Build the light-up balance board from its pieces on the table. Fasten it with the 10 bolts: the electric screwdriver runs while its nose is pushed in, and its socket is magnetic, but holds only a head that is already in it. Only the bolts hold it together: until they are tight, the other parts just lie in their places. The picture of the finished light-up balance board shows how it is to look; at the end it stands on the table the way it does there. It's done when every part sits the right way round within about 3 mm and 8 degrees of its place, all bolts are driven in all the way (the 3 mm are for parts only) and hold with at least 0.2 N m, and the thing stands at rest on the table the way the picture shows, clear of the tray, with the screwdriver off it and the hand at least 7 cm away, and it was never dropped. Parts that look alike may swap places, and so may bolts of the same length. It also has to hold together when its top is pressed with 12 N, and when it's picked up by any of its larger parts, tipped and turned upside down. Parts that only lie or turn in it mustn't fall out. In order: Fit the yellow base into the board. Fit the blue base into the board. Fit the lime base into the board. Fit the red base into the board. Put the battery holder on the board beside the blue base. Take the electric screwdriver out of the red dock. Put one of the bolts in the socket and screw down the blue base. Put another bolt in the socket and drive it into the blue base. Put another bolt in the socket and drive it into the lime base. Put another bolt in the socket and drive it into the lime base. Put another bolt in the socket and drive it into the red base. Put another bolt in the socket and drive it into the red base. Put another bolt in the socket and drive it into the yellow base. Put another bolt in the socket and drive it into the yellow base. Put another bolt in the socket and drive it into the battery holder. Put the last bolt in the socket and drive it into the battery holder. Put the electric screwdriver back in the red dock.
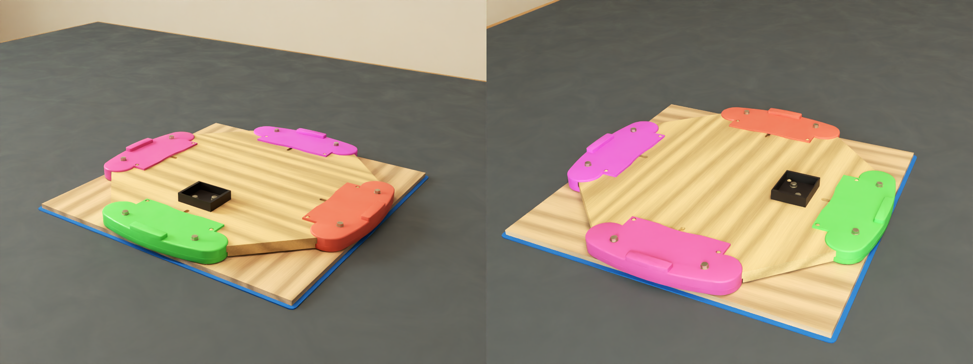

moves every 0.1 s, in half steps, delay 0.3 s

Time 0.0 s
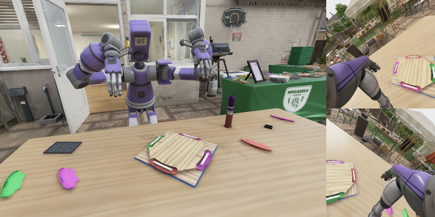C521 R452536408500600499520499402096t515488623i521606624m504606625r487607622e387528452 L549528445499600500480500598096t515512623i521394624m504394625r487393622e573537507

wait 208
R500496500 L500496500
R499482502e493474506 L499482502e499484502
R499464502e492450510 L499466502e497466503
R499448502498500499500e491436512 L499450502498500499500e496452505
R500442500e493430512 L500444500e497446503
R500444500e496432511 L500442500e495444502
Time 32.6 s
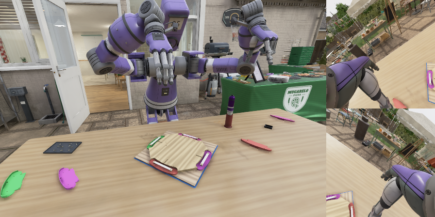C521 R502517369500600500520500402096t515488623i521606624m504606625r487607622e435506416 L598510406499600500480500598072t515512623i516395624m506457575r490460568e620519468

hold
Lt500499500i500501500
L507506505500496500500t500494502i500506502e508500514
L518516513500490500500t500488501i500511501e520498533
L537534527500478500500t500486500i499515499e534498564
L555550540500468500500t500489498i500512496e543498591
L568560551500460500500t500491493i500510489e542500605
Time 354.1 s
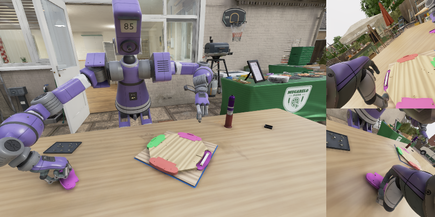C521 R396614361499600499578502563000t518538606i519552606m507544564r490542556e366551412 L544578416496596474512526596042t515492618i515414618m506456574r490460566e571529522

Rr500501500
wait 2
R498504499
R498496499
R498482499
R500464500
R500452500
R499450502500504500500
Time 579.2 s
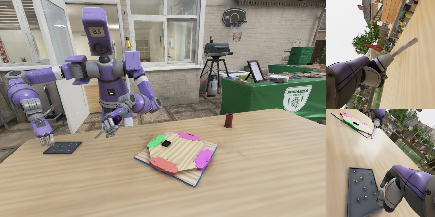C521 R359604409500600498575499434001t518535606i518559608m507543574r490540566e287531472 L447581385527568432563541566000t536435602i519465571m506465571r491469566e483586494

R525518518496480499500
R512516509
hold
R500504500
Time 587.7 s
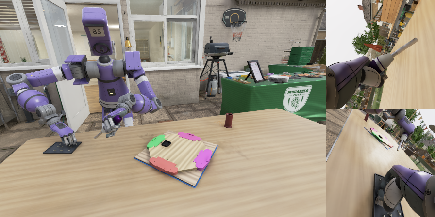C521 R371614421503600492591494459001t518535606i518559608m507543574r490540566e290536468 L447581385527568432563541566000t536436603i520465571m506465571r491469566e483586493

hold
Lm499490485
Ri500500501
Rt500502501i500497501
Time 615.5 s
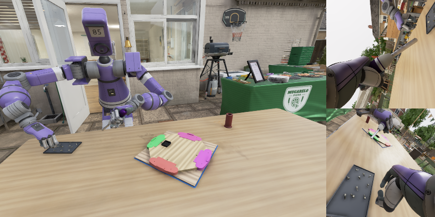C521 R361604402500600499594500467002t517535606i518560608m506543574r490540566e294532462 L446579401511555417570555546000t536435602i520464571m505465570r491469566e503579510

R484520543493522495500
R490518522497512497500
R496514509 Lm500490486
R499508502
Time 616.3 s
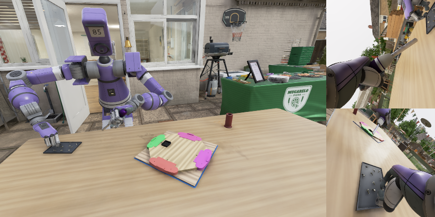C521 R356610413502600493586494449002t517535606i518560608m506543574r490540566e286531474 L446579401511555417570555546000t536435602i520464571m505465570r491469566e503579510

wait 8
Lm500490486
hold
hold
hold
hold
hold
hold
Lr500488486
Lm499490486
hold
hold
hold
Lr499488486
hold
Lm500490486
hold
hold
hold
hold
Lr498488486
Lm501490486
hold
Li501492484
hold
hold
hold
hold
hold
Li502492484r499488486
Lm500490486
hold
hold
hold
hold
hold
hold
R501502503500502500500
R504504506500504500500
R507506511499506502500
R509508516499508502500
R509510516500508500500
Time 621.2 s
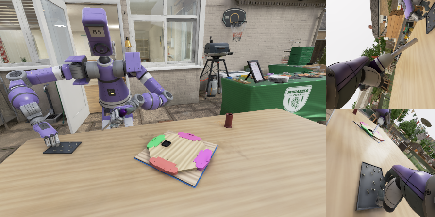C521 R357610413502600493585494448002t517535606i518560608m506543574r490540566e286532474 L446579401511555417570555546000t536435602i520464571m506465570r491469566e503579510

R507512511498506499500 Lr500488486
R502510505
R501508503 Lm499490486
hold
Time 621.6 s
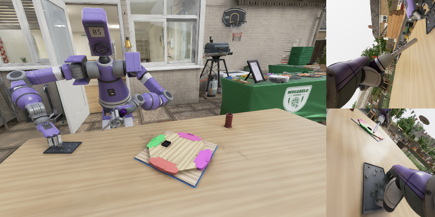C521 R358612416501600492582494444002t517535606i518560608m506543574r490540566e286532475 L446579401511555417570555546000t536435602i520464571m506465570r491469566e503579510

R500502500
Lr499488486
hold
hold
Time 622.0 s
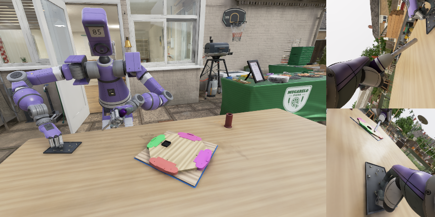C521 R358613416501600491582494443002t517535606i518560608m506543574r490540566e286533475 L446579401511555417570555546000t536435602i520464571m505465570r491469566e503579510

Lm500490486
hold
Li503492485
hold
Lm501490486
R500502500 Lt498491495r498488486
R500504500502500501500i500499500
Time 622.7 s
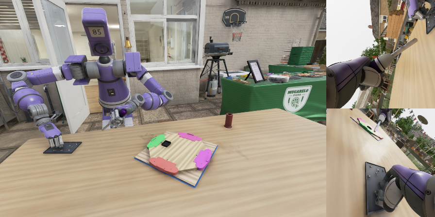C521 R358613416501600491582494443002t517535606i518559608m506543574r490540566e286533475 L446579401511555417570555546000t536435602i520464571m505465570r491469566e503579510

R500506500
Lt498491494
Li502492484
R497504501i499501501
hold
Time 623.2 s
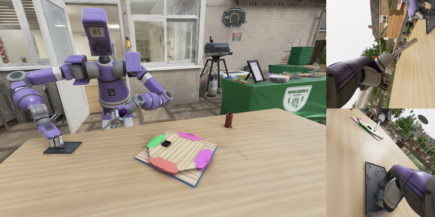C521 R358614416501600492582494443001t517535606i519558607m506543574r490540566e286533474 L446579401511555417570555546000t537435603i520464571m506465570r491469566e503579510

R500500500
Lm500489486
hold
Li501492485r499488486
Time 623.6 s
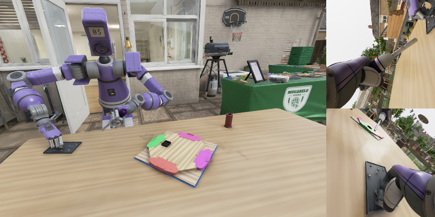C521 R358614416501600492582495443001t517535606i518559608m506544574r490540566e286533474 L446579401511555417570555546000t537435602i520465571m506465570r491469566e503579510

Re498510506
Lt497491494e507490498
hold
Lm499490486
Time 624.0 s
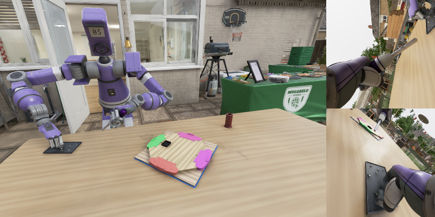C521 R358614416501600492582495443001t517535606i518559608m506544574r490540566e286534474 L446579401511555417570555546000t537435602i520464571m506465570r491469566e503579510

hold
Rt500503500i500496500
Rt500504500i501495500
Rt500504500i501495500
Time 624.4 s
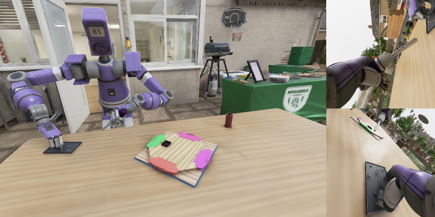C521 R358614416501600492582495443001t517535606i518559608m506544574r490540566e286534475 L446579401511555417570555546000t536435602i519464571m505465570r491469566e504578510

Ri501494499
Rt500498499i500498499 Lm500490486
Rt500501498i500496498m500500498r500500498
Rt500502498m500500497r500500497
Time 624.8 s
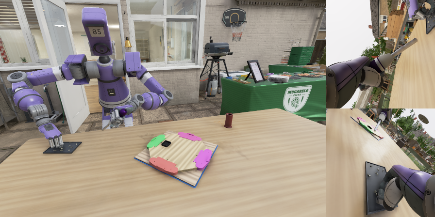C521 R358614416501600492582495443000t517539606i519554608m506544574r490540566e286534475 L446579401511555417570555546000t536435602i519464571m505465570r491469566e504578510

Rm500500497
Rm500500497r500500497 Lm501489486
Rm500500497r500500497 Li502492484
Rm500500497
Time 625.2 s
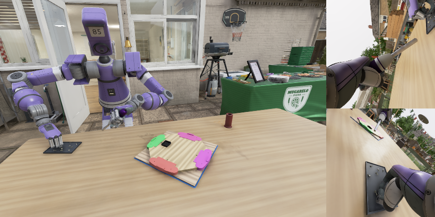C521 R358614416501600492582495443000t517538605i519552607m506544572r490540564e286534475 L446579401511555417570555546000t536435602i519464571m505465570r491469566e504578510

R500498500m500500497r500501498
R500496500
R500494500r500501499 Lt497491495
R500494500
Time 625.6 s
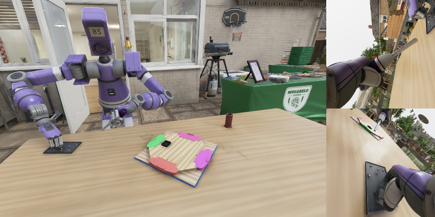C521 R358614416501600492582495443000t517538605i519552607m506544568r490540560e286534475 L446579401511555417570555546000t536435602i520464571m506465570r491469566e504578510

hold
hold
hold
Lr500488486
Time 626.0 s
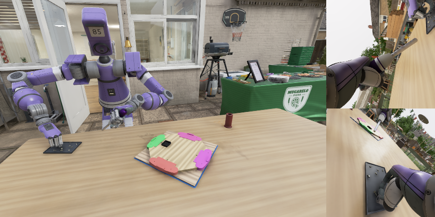C521 R358613416501600492582495443000t517538605i519552607m506544567r490541559e286533475 L446579401511555417570555546000t536435603i520464571m506465570r491469566e504578510

hold
Lm500490486
hold
Lt498491494
Lr499488486
hold
Lt497491493
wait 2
R499494502 Lm499490486r498488486
R499488502
R501482503497492503500 Lt498492495
R504480506493480506500 Li503492485
R505482508488466510500 Lt498492496
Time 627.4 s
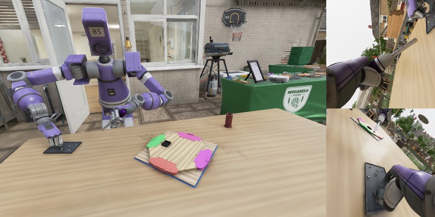C521 R358612417501600492582495443000t517538605i519552607m506544567r490541559e285533475 L446579401511555417570555546000t536434601i520465571m505465570r491469566e504578510

R508488512484456513500
R508492512481448516500 L488498498m500490486
R510494514480442518500 L472498494
R507496515480440520500 L448500491i502492485
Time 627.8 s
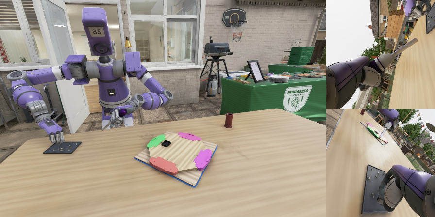C521 R359608418497599484593497462000t517538605i519552607m506544567r490541559e285532476 L446579401511555417570555546000t536435602i520464571m505465570r491469566e504578510

R507496515478442519500 L425500489502502501500r499488486
R507494515477444515500 L411500488m501489486
R505494515479444511500 L406500484
R503496514478448507500 L404502481
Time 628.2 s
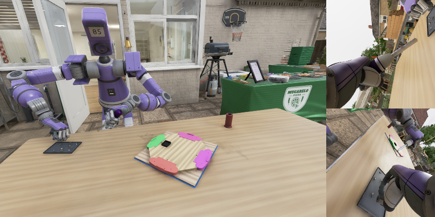C521 R361607420494594467600507502000t517538605i519552607m506544567r490541559e286532475 L437579399510556417570555546000t536435602i520464571m505465570r491469566e497582505

R502496511478450502500 L404502481
R502496511477452500500 L408502483
R500496511477452498500 L414504485
R502496511477450498500 L426508492500502500500
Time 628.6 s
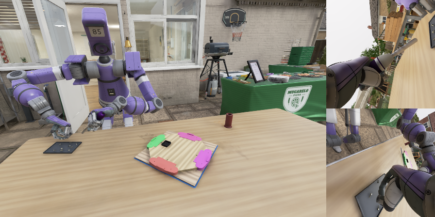C521 R362606422504588452591516538000t517539605i519552607m506544567r490541559e285532476 L417580395510556418570555545000t536435602i520464571m506465570r491469566e480588496

R502496511475450497500t501502500 L434516499t498491494
R501496509477454498500 L451524505
R502498507480456497500 L460528511m500490486
R502498507484464498500 L472522511502500501500
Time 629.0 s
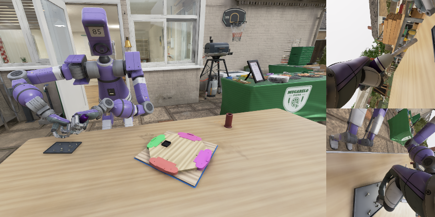C521 R363605424522580444576522561000t517539605i519552607m506544567r490541559e284532478 L402581393510555417571554545000t536435602i520464571m506465570r491469566e468591492

R502498505485474499500t500502499 L482516508
R500498504492484499500i501497498 L488506504
R499500502496492499500 Lt497491494
R500500500 L497500501
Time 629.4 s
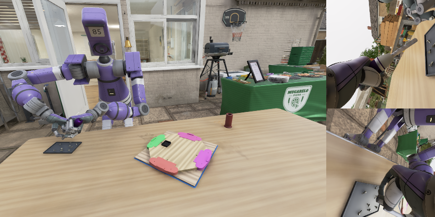C521 R364604426540571442557530576000t518539606i519552608m506544567r490541559e284532479 L395587394510556418571554545000t537435602i520464571m506465570r491469566e460594494

Li501492485
Lm499490486
hold
Lr500488486
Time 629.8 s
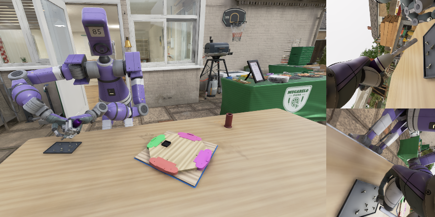C521 R364603426543570443553532579000t518539606i520552608m506544567r490541559e284532479 L393587395510556417571554545000t536435602i520464571m506465570r491469566e458594494

hold
hold
Lm500490486
hold
Li502493485
Lr499487488
hold
Lm501490486
hold
Lr498487488
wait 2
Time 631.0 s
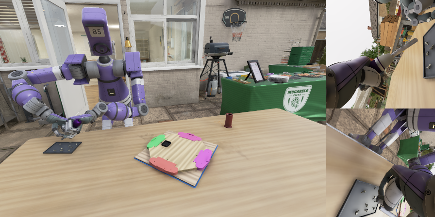C521 R364603426543570443553532579000t518539606i520552608m506544567r490541559e284532479 L394587395510556418571554545000t536435602i520464571m506465570r491470565e458594494

hold
hold
Lm500490486
hold
hold
hold
hold
Lr499487489
hold
Li502493484
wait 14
Lm499490485
hold
Li503493485
hold
hold
R500500494 Lt497491495m500490485
R499502485i500498499
R499504474
R498508465e512502474
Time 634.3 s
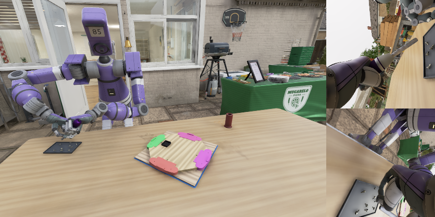C521 R364603426543570443553532579000t518539606i520552608m506544567r490541559e284532479 L394587395510556418571554545000t536435602i520464571m505465570r491469565e458594494

R500508461t500503499i500497499
R499506463 Li502493484m501490485
R500504477
Ri501497498
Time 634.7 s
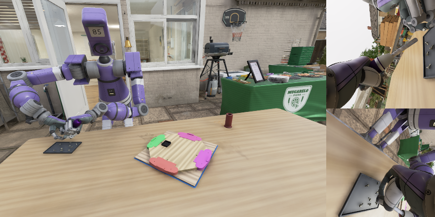C521 R364605419543570443553532579000t518539606i519552608m506544567r490541559e286533474 L394588395510556418571554545000t536435603i520464571m505465570r491469565e458594494

R501500498
hold
Lt498491494m500490485
hold
